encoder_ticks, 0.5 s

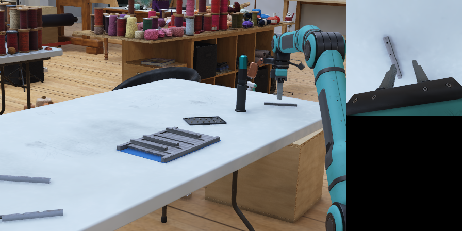R joints 53 37 63 0 81 -78, 635 -747 51, -1 2 -100, -43 90 2, 43. Base. Camera -322 1526 572, 54 -81 -25, -83 -56 2
2646,2468,2762,2049,2965,1157,43,0,0,2048

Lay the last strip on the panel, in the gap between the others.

2646,2472,2762,2050,2959,1157,43,0,0,2048
